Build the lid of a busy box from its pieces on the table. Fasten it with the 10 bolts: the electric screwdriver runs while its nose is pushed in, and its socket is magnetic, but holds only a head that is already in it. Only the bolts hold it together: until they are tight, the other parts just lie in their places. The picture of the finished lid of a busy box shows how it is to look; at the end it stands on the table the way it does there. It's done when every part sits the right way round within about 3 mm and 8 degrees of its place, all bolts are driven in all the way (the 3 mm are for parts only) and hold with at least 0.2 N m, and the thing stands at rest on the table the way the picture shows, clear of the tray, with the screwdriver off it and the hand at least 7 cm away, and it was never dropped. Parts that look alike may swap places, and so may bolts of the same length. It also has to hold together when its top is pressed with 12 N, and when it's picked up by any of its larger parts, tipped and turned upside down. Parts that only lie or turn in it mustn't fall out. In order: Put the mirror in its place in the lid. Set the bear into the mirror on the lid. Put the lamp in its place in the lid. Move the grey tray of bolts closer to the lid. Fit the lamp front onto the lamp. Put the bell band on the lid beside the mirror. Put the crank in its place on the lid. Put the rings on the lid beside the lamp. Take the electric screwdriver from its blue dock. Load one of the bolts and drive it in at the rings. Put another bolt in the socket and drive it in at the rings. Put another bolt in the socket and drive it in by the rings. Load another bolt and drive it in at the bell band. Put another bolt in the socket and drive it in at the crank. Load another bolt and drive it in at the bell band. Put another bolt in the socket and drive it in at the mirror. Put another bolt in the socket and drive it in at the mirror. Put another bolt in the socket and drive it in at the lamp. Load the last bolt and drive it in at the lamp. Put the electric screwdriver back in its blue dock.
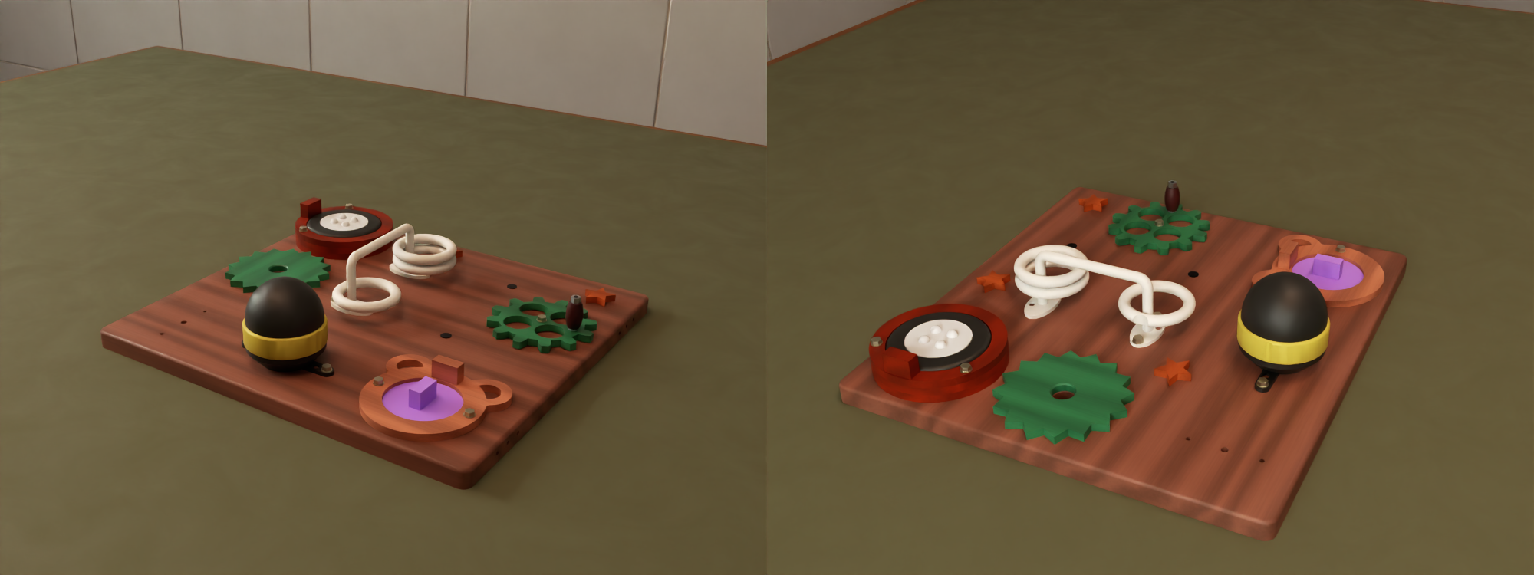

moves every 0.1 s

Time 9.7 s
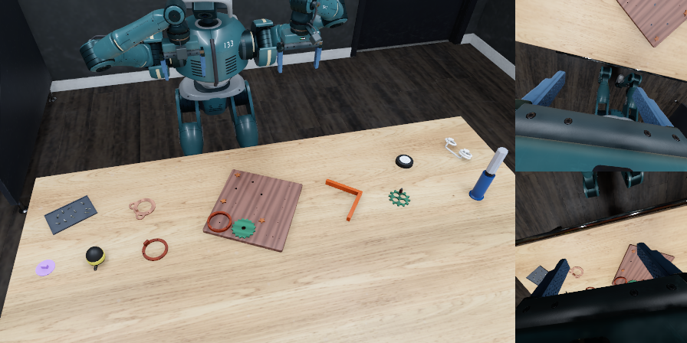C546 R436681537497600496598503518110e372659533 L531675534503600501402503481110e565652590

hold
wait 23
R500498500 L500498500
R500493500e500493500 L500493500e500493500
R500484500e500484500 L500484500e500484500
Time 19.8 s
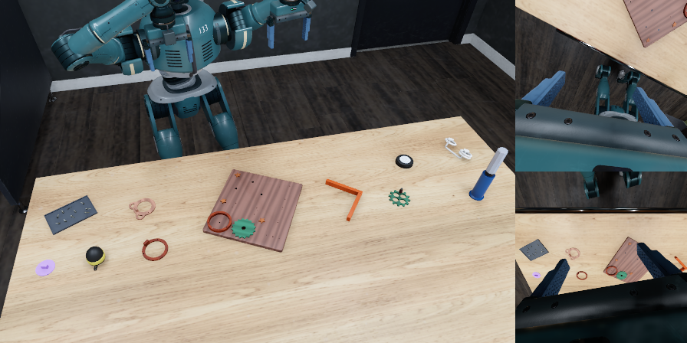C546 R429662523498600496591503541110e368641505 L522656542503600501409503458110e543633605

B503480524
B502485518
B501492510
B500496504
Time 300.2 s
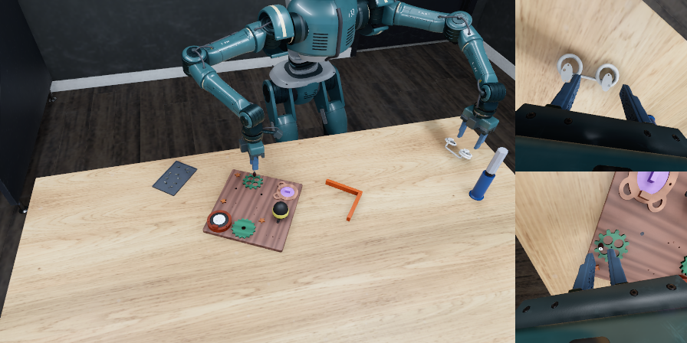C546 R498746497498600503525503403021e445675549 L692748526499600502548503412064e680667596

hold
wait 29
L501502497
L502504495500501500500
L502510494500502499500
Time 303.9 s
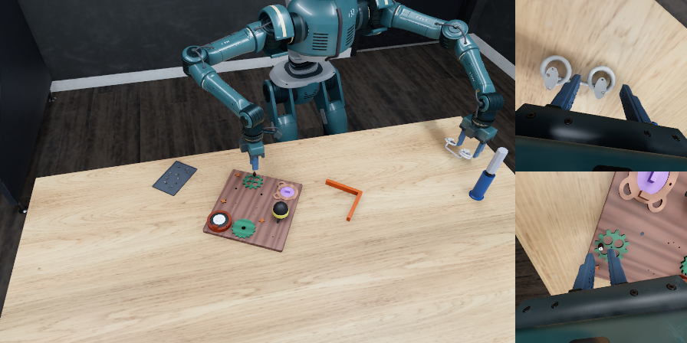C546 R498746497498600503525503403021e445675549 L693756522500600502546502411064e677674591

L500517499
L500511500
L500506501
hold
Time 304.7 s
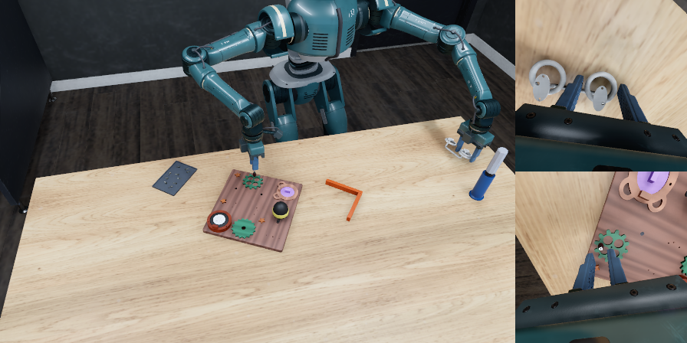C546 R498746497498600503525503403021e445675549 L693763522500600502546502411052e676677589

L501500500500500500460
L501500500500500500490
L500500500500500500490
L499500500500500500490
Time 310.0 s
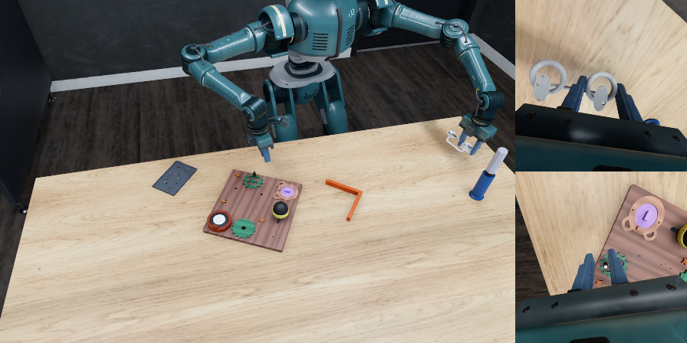C546 R511738501517598506531500405023e444674551 L690753522496600503546504411047e678672592

R547473515503495479500 L461478499504497516500
R547473515502494478500 L450482498505496520500e495497493
R547472515502494478500e501500499 L443484497506495522500
R546472516501495478500 L442484498506495523500e494505492
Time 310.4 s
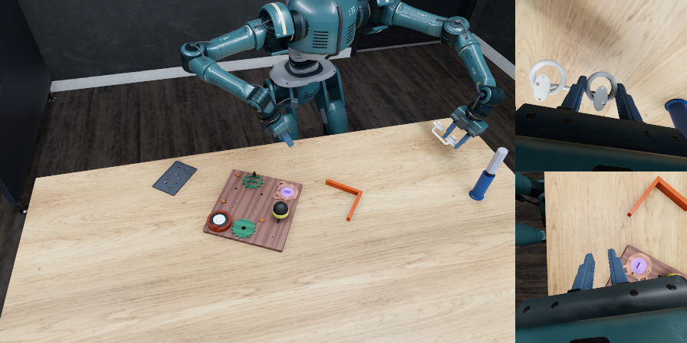C546 R531725508546588511538491408023e445672550 L670744522469595508548523415047e676671590

R545473515501495478500e502506497 L442486499507496523500
R546471514500495478500 L442484499507496523500e494507493
R545473514500496479500e505508493 L443487500508496523500
R545471515500496478500 L444483498507496523500
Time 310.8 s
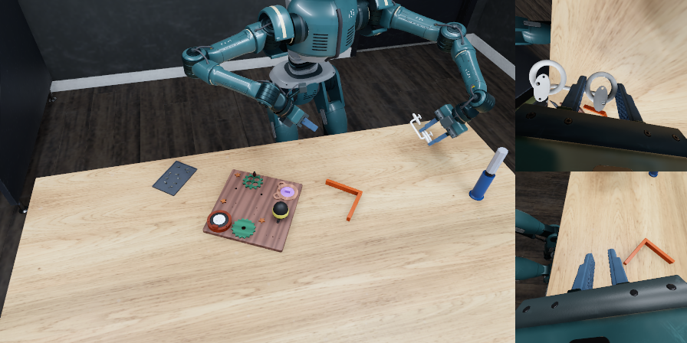C546 R550712515571569515539479410023e446675548 L644737521439577515541547422047e674674587

R543471515499496478500 L445485500508496522500
R543471515499497478500 L445484500508497522500
R538473513499498480500e509506489 L446482500508497522500
R532478512499498484500 L445482500509497523500
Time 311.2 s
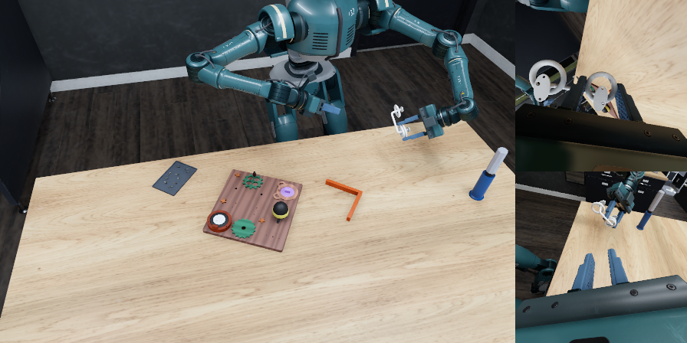C546 R567699521588544518535466413023e450678543 L620729521416551519526567431047e671681584

R522484509499499489500 L446481499509498523500
R513491505500500493500 L447480498509498522500
R506496501500500496500 L447480498509499522500
L449481498509499522500e483520491
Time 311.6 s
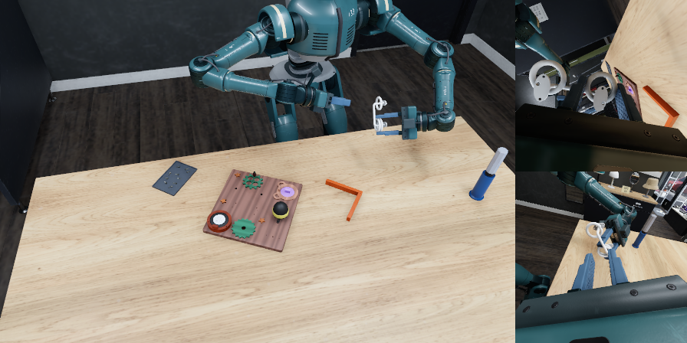C546 R574694524592533519532462413023e452680541 L597720521404518522502581442047e664690581

R500500500e500499500 L454484498508499520500
L461486498507499516500
L473489499505500512500
L484495500503500507500
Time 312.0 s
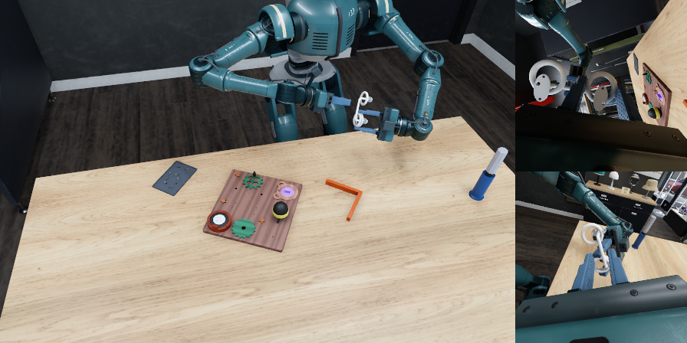C546 R574694524592533519532461413023e452679541 L580713520403492522481585451047e657697578

L493497500
hold
hold
L500501500500500500500
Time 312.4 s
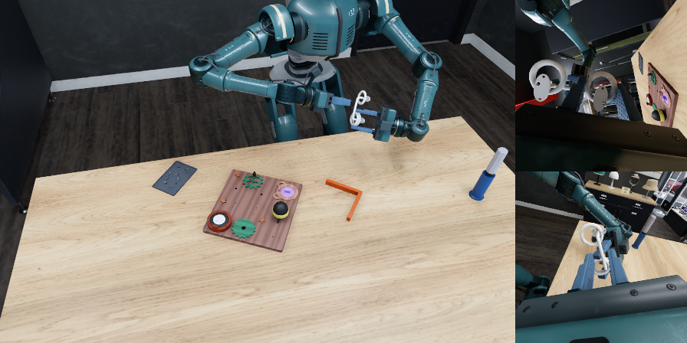C546 R574694524592533519532462413023e452679541 L578712520403489522480585452047e656697578

hold
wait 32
R501500500
R504501501
R509502503
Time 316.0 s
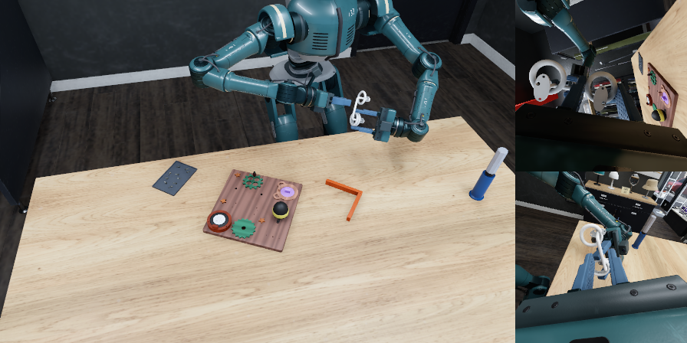C546 R575694524592533519532462413023e453680540 L578712520403489522479585452047e656698578

R514504505500501499500
R517505505
R517505505
R514504503
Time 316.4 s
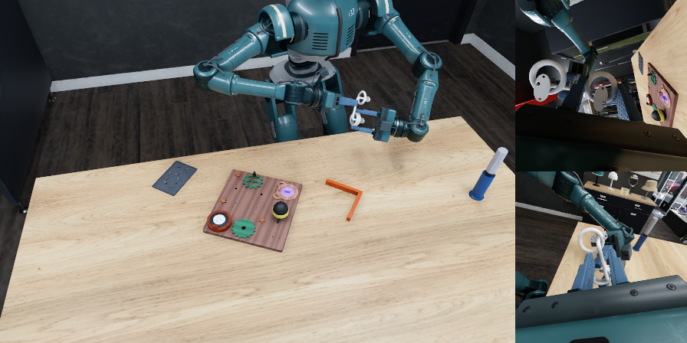C546 R582696526593532518531461413023e457682537 L578712520403489522479585452047e656697578

R509503501
R504501500
hold
hold
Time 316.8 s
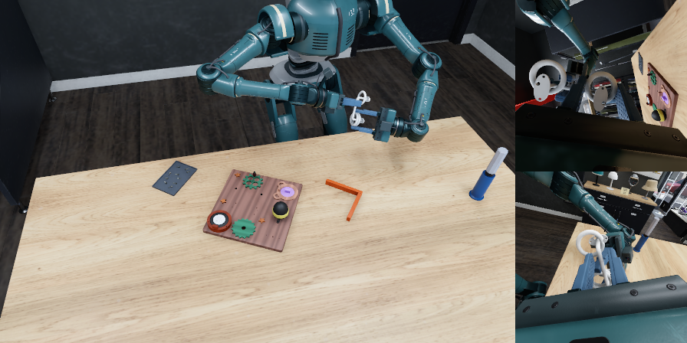C546 R584697526593532518530461413023e459682535 L578712520403489522479585452047e656698578

R500500500500500500477
hold
hold
hold
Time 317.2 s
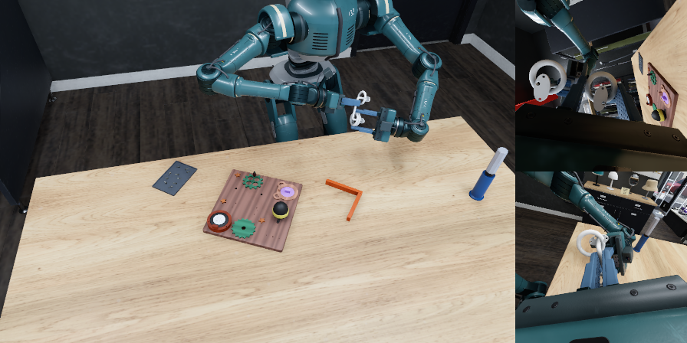C546 R584697526593532518531461413006e459682535 L578712520403489522479585452047e656698578

L500500500
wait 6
L500500500500500500514
hold
hold
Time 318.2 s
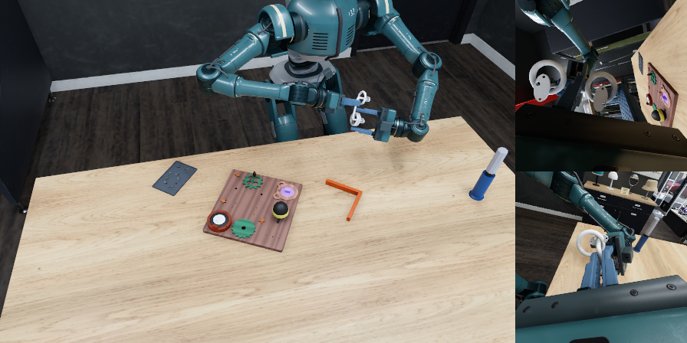C546 R584697526593532518531461413005e459682535 L578712520403489522479585452060e656697578

hold
hold
L502500499
L506500498
L513501497
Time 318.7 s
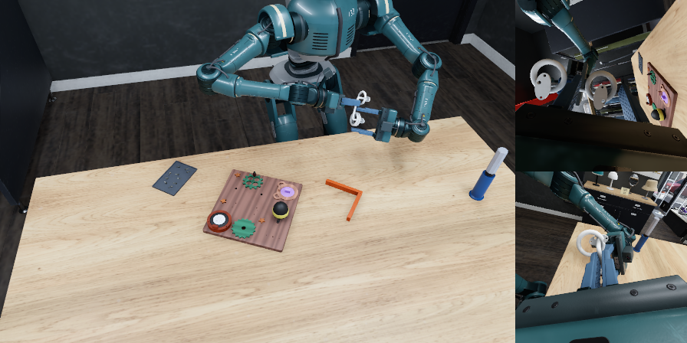C546 R584697526593532518531461413005e459682535 L579712520403489521480585452061e656697577

L521502495
L525502494
L525502495
L520502496
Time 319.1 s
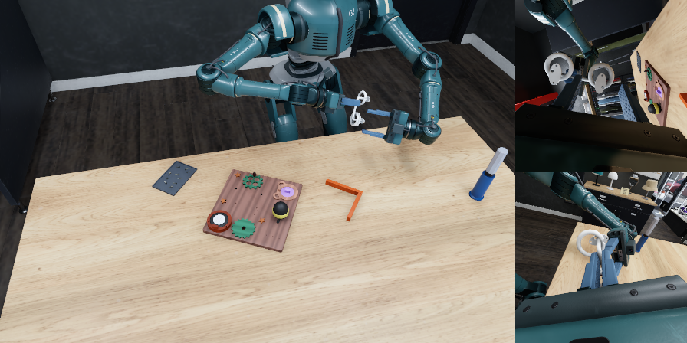C546 R584697526593532518531461413005e459682535 L589713517403489521480585452061e656697577

L512501498
L505501499
hold
L500500500
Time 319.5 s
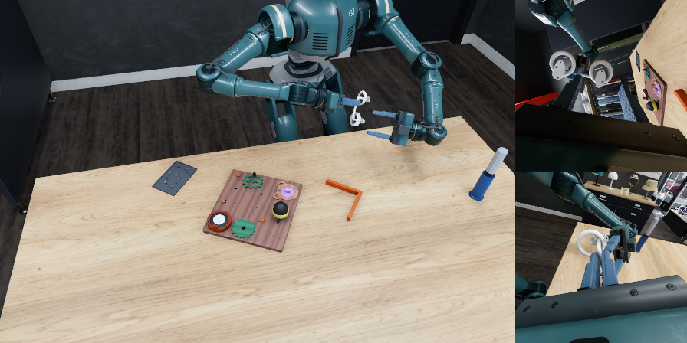C546 R584697526593532518531461413005e459682535 L593714517403489522479585452061e655697577

hold
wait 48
R497502498501500501500
R492504494502501503500
R484508488503502507500
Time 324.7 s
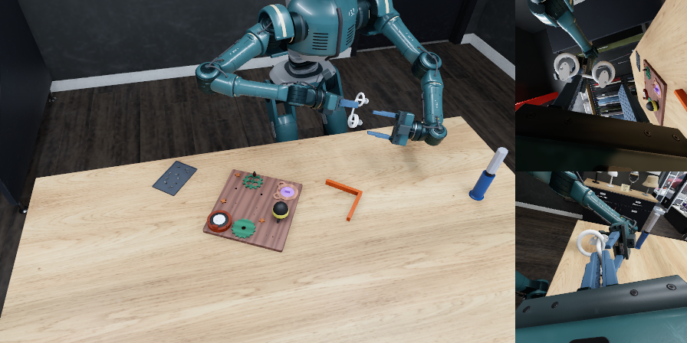C546 R582698524592535518531464412005e458682536 L593714517403489522479585452061e655697577

R477512483504502511500
R469516478506503515500
R463518474507505517500
R460520471507506518500
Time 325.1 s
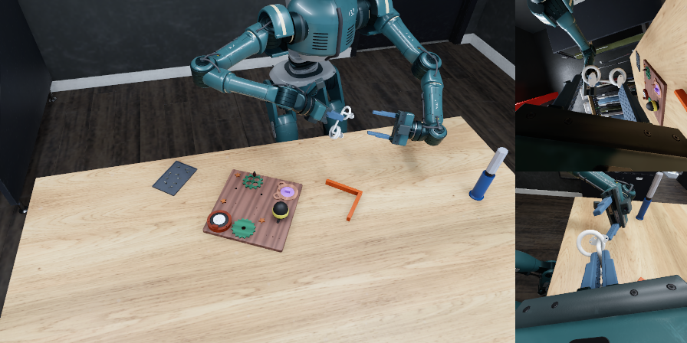C546 R568705514583553517532480407005e454678539 L593714517403489522479585452061e655697577

R461521470507506518500
R461521469507507519500
R460521469506508519500
R460520470505508518500e501493498
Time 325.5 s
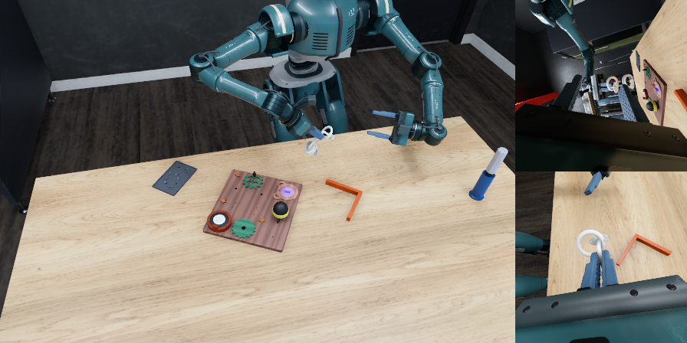C546 R554714502570570515526495404005e453676540 L593714517403489522479585452061e655697577

R459520469505509519500
R460520468505510519500
R459520468504510518500
R458520468503510518500
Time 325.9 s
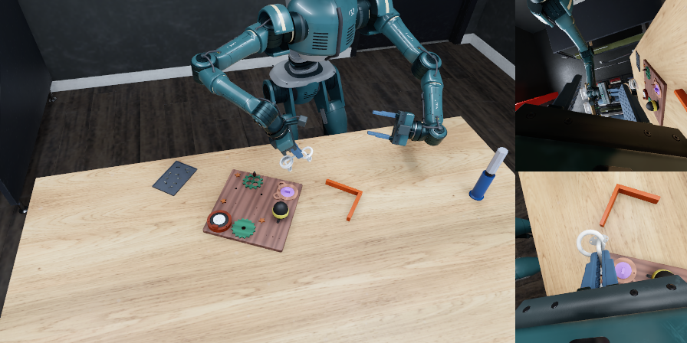C546 R534724486548587512509509401005e455674538 L593714517403489522480585452061e655697577

R458519470502511518500 L500500500
R459519471501511518500
R458520471501511518500
R459519471500511517500
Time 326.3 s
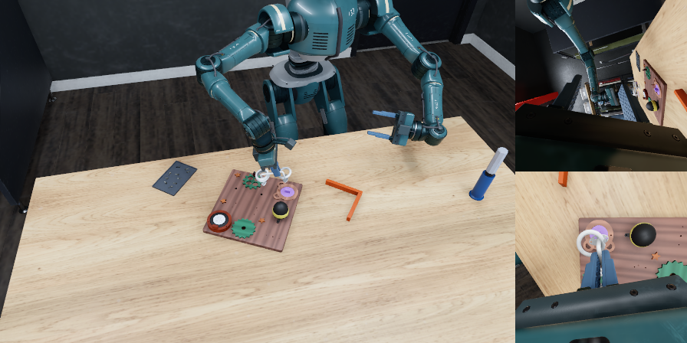C546 R516734473525596509490512401005e459675534 L593714517403489522480585452061e655697577

R459519469499511518500e515498488
R461520470499511517500
R466521474498510515500
R472523480498508512500
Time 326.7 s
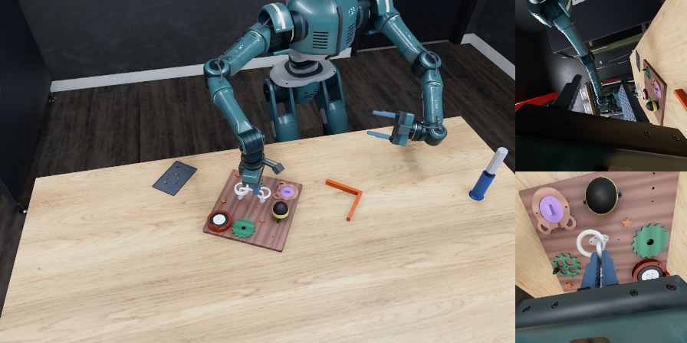C546 R500743460503600506472506404005e466675529 L593714517403489522479585452061e655696577

R481521485498505508500
R490517491
R497513497499501501500
R500508500
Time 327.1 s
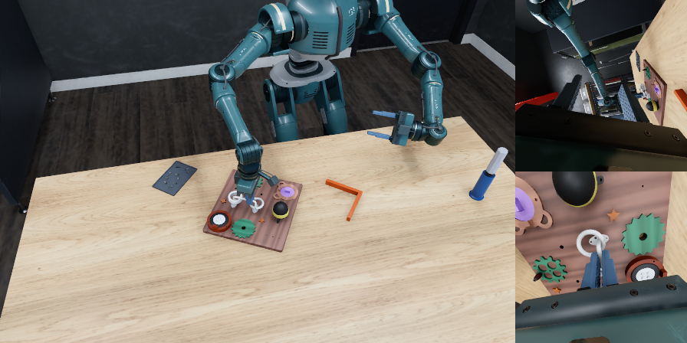C546 R496750457498600504468504405005e469678526 L593714517403489522479585452061e655696577

hold
R500500500
hold
hold
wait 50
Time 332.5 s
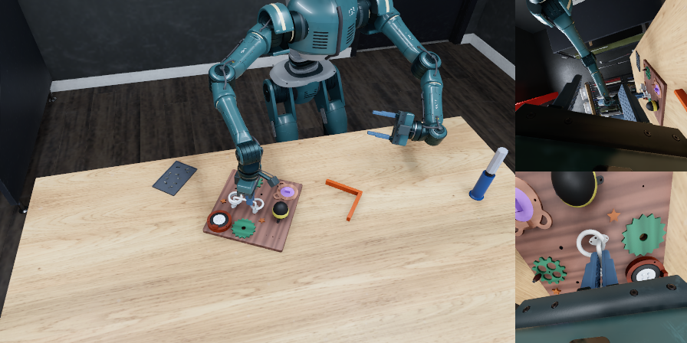C546 R496750457498600504468503405005e469678527 L593714517403489522479585452061e655696577

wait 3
R500501501500500499500
R500503501499501498500
R500505500
R500505500
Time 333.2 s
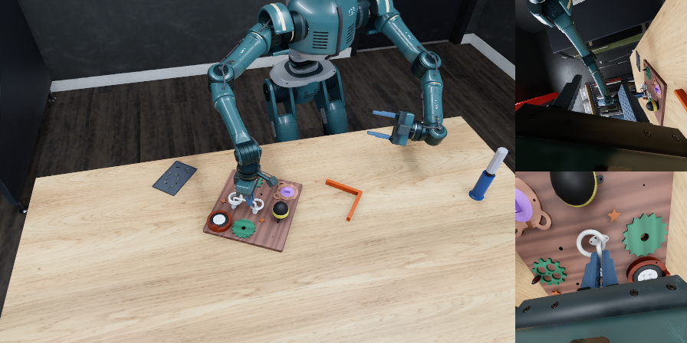C546 R495751457500600503467503406005e468679527 L593714517403489522479585452061e655696577

R501505500500500499500
R500504500
hold
hold
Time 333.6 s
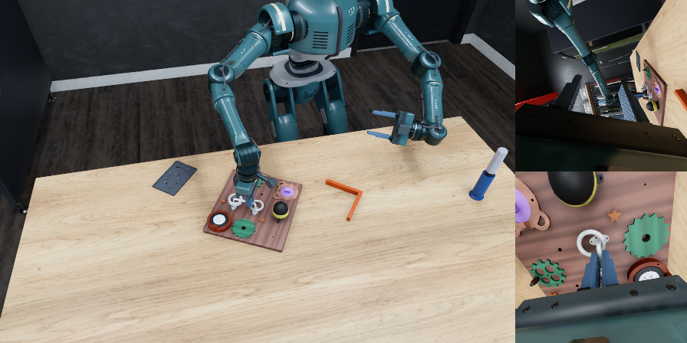C546 R495753457501600503467503406005e469679527 L593714517403489522479585452061e655696577

R501502500
hold
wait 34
R500501501500501500500
hold
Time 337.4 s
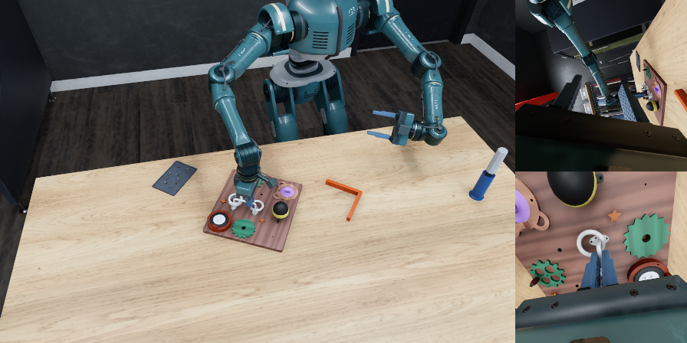C546 R495753457500600503467503406005e469679527 L593714517403489522479585452061e655696577

hold
R499502501
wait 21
R499502501500501500500
hold
hold
R499502501501501500500
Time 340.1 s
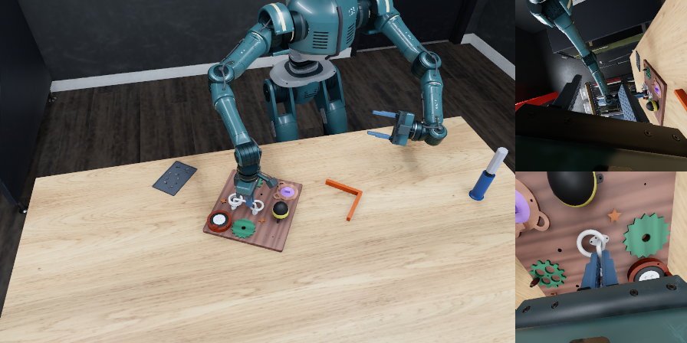C546 R495753457500600503467503406005e468679527 L593714517403489522479585452061e655696577

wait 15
R499502501500501500500
hold
hold
R499502502
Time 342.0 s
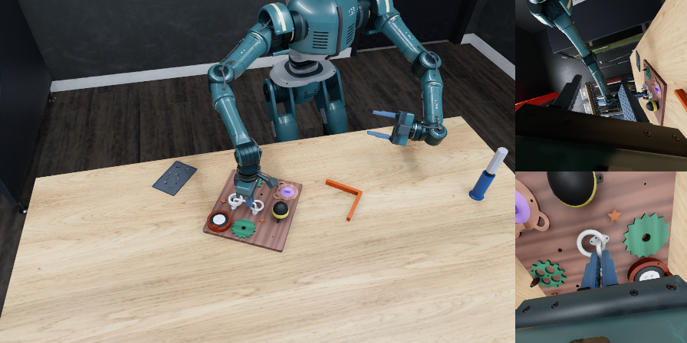C546 R495753457500600503466503406005e468679527 L593714517403489522479585452061e655696577

hold
R498502502
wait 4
R498503502
hold
hold
hold
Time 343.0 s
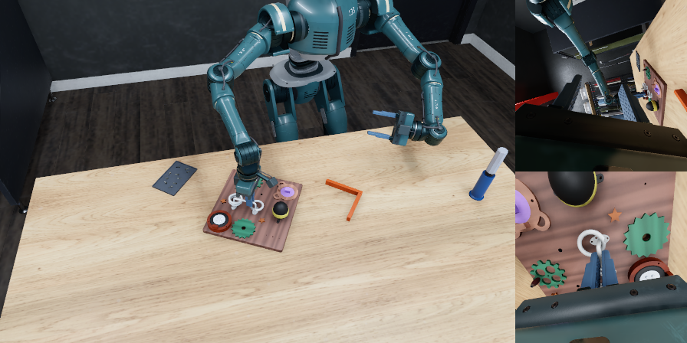C546 R496753458500600503466502406005e468679528 L593714517403489522479585452061e655696577

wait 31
R499502501
hold
R499502501500501500500
R499502500
hold
hold
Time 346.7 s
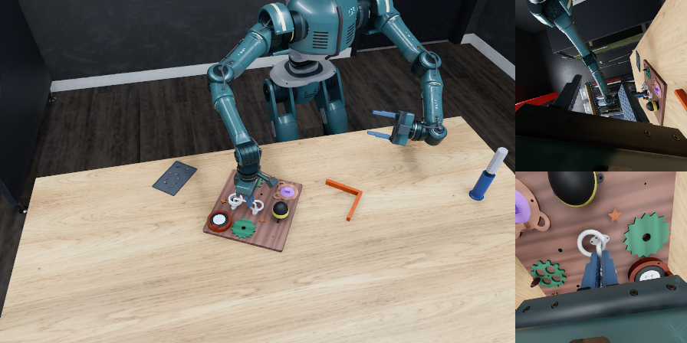C546 R496753458500600503466502406005e468679528 L593714517403489522479585452061e655696577

hold
R499503500
hold
R499503499
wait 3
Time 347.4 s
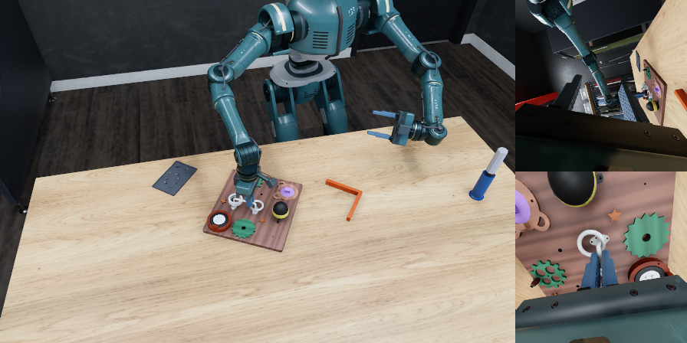C546 R495753457501600503466503406005e468679527 L593714517403489522479585452061e655696577

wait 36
R499502500500501500500
R499502501
hold
hold
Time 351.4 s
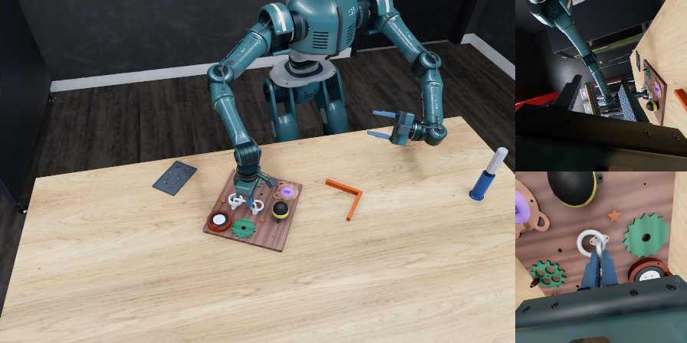C546 R495753457501600502466502406005e468679528 L593714517403489522479585452061e655696577

hold
R499502502
hold
hold
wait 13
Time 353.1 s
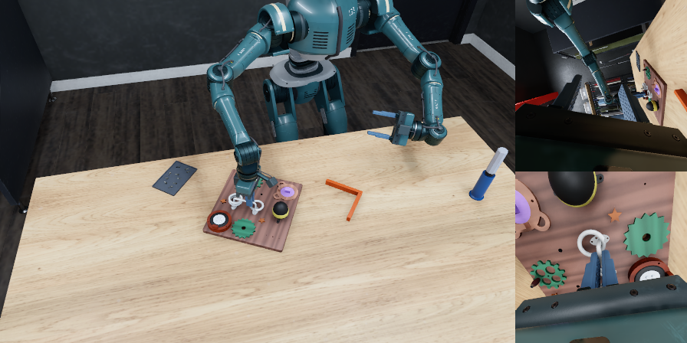C546 R496753458501600502466502406005e468679528 L593714517403489522479585452061e655696577

hold
hold
hold
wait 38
R498502501501501500514
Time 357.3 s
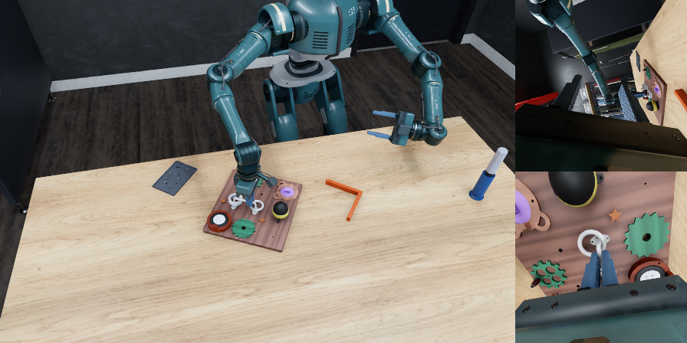C546 R496753458501600502466502406005e467679528 L593714517403489522479585452061e655696577

R498502501501501500511
R499502500
hold
R501498500
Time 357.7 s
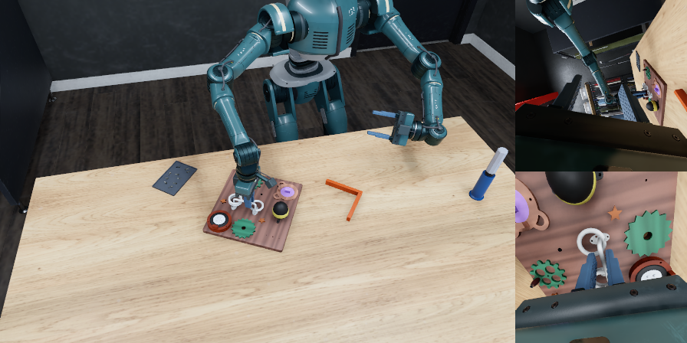C546 R495753458501600503465503406016e468679528 L593714517403489522479585452061e655696577

R500495500
R500490500
R500485500
R500480500
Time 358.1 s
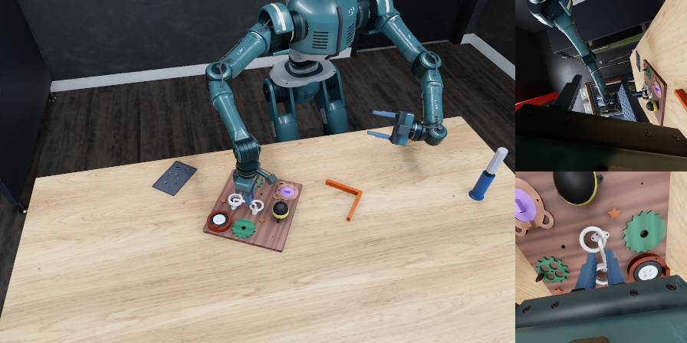C546 R495748458501600503465503406016e467678528 L593714517403489522479585452061e655696577

R500479500
R500481500
R500487500
R500493500
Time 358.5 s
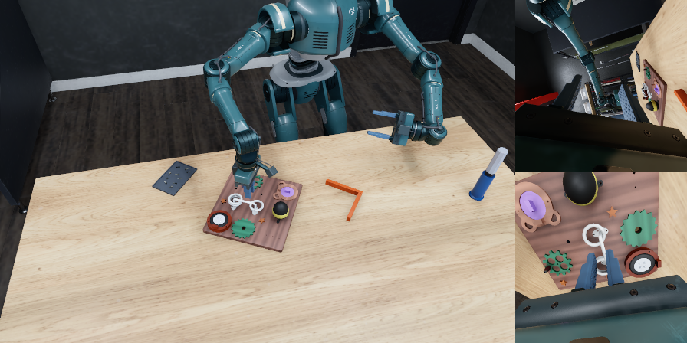C546 R495741458501600503465503406016e465675529 L593714517403489522479585452061e655696577

R500497500
hold
hold
hold
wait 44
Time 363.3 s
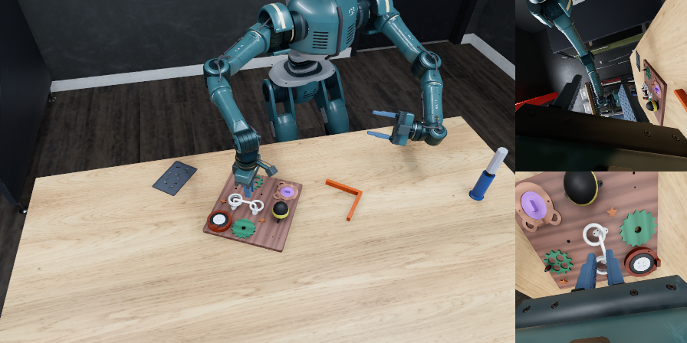C546 R495741458501600503465503406016e465675529 L593714517403489522479585452061e655696577

B500501494
B500502482
B500503468
B500504455
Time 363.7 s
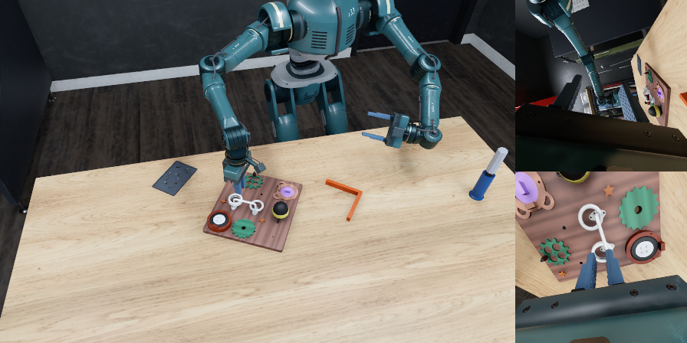C546 R485741463501600503459503409016e461675534 L586714515405489528476585453061e653696572

B500505444
B500506436
B500507431
B500508427
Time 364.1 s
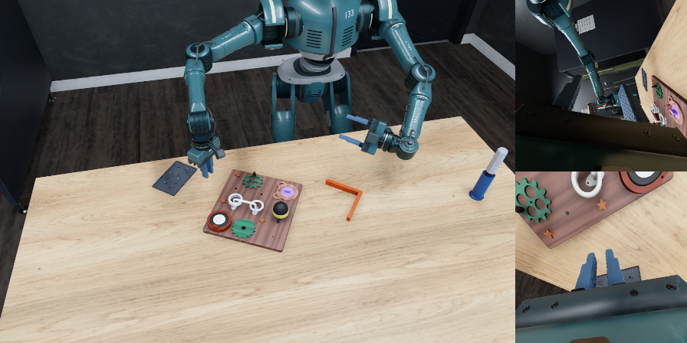C546 R456741482501600503442503419016e448675555 L566714512412489547467585459061e643696556

B500507427
B500507428
B500506434
B500506442
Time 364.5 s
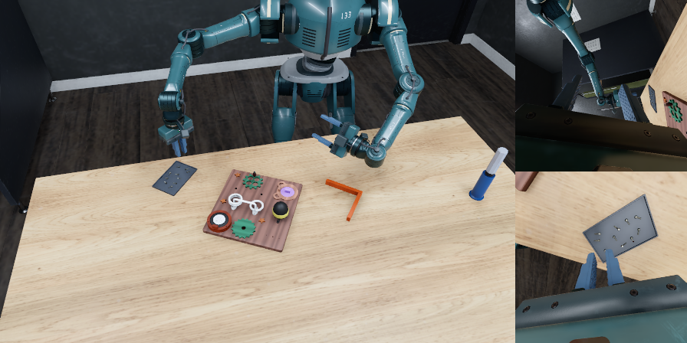C546 R431741507502600502426503433016e438675581 L545714514424489564459585466061e629696541

B501505451
B500504464
B500502478
B500501491
